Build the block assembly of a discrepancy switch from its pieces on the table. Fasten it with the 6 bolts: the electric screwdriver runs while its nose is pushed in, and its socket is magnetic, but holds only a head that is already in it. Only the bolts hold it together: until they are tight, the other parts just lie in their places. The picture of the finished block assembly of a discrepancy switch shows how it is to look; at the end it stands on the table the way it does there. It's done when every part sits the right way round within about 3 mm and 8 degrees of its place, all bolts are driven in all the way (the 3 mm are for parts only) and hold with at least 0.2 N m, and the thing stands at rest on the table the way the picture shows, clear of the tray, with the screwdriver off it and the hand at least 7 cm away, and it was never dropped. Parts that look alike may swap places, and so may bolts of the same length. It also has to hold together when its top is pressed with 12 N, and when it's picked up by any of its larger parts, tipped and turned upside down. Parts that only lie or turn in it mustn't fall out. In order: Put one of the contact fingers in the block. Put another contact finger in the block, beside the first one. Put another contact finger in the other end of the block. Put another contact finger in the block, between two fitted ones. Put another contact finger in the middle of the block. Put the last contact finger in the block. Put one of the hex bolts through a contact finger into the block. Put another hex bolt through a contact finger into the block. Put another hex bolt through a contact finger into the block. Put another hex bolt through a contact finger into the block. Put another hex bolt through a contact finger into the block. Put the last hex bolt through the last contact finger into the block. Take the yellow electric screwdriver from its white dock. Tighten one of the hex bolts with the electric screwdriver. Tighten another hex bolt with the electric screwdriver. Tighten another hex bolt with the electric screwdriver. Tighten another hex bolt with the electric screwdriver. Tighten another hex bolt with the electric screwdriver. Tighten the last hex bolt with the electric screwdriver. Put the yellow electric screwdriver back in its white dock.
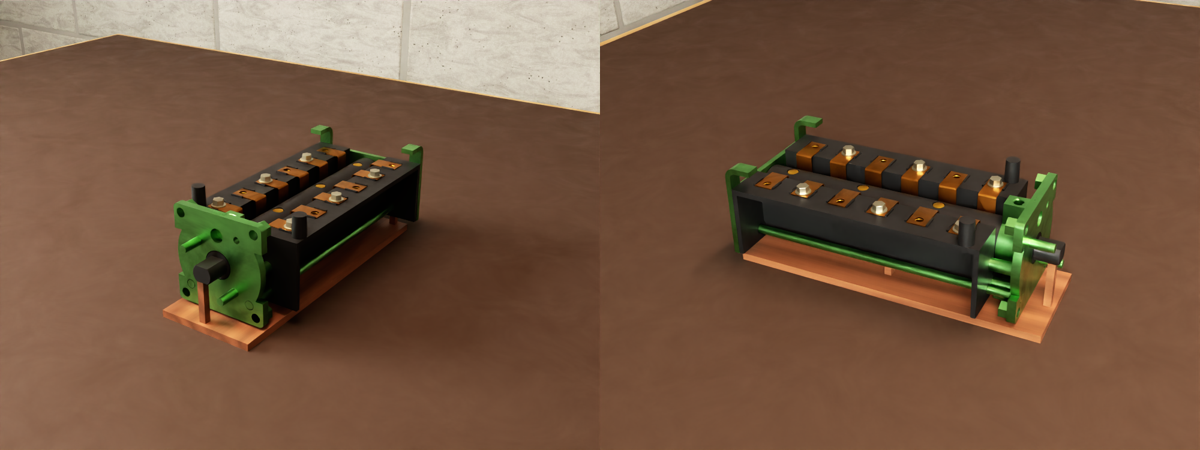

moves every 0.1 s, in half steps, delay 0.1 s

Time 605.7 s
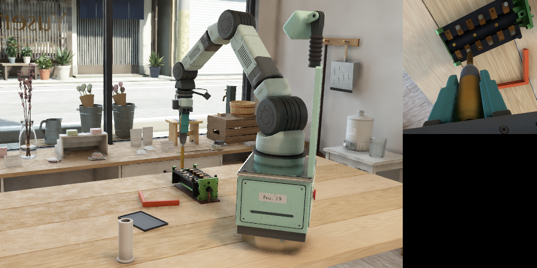C512 R486603742500600500520500402030e529503686

R488500500
R492506500
hold
R500500500
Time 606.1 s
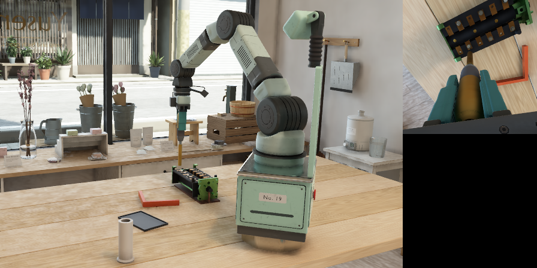C512 R483603742500600500520500402030e527504686

hold
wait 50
R500498500500498500500
R504500502500496500500
R510502502500494500500
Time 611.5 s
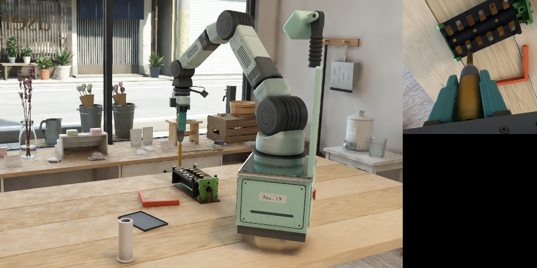C512 R484603742500600500522500402030e528504686

R514506501500492500500
R514510501500492500500
R510514502500492500500
R506514502500494500500
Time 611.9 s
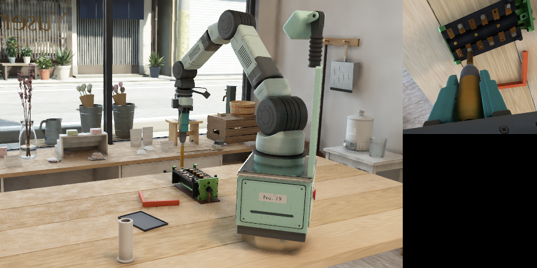C512 R486605742500600500527500404030e529504687

R504510502
R502506502
R500504502
R500504500
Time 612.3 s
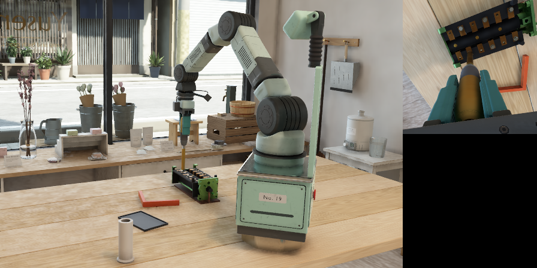C512 R487607742500600500529500404030e529505688

hold
R500500500
R500500500
hold
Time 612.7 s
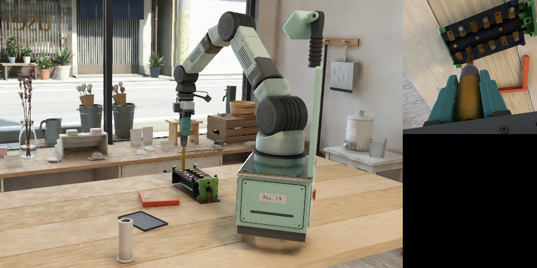C512 R487608742500600500529500404030e529505688

hold
hold
hold
R500500500
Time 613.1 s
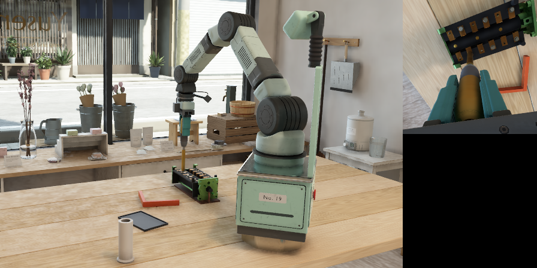C512 R487608742500600500529500404030e529505688

R500502502
R502504502
hold
R502504502
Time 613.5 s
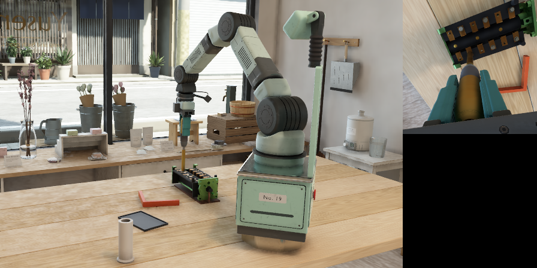C512 R487608743500600499529499404030e529505688

hold
R504502502
hold
hold
hold
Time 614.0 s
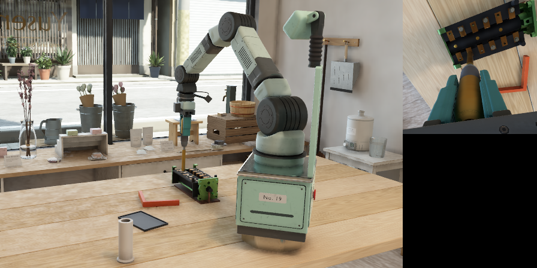C512 R487608743499600499529499404030e529505688

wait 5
R500502500
hold
R498500498
R496500498
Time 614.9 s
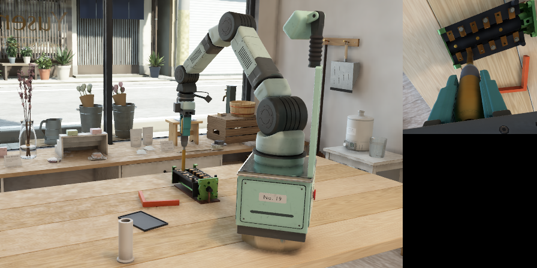C512 R487608743500600499529500404030e529505688

R496500498
R496500496
R496500496
R494498496
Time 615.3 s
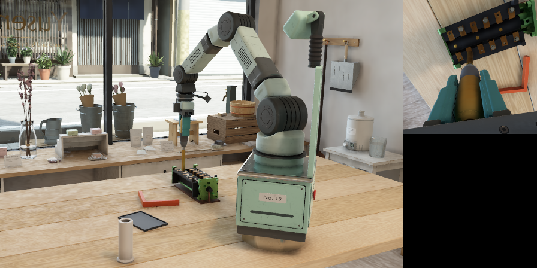C512 R487608742501600500529500404030e528505688

R494500498
R494500496
R494500496
R496500494
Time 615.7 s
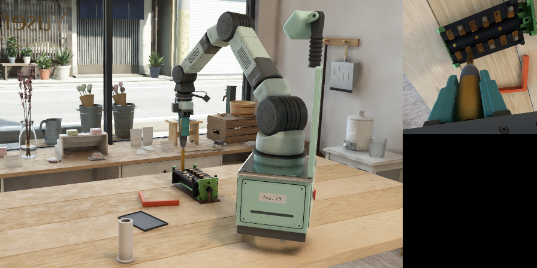C512 R486608742501600500529500404030e528505687

R500500496
R502502500
R502500502
R500500502
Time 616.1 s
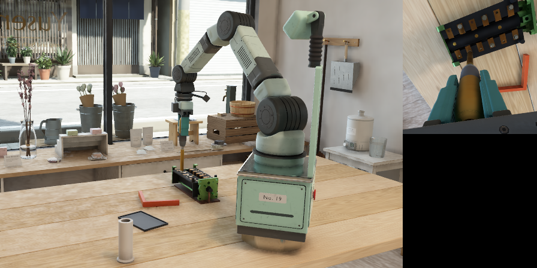C512 R486608742500600500529500404030e528505687

R498500502
R496500502
hold
R498500498
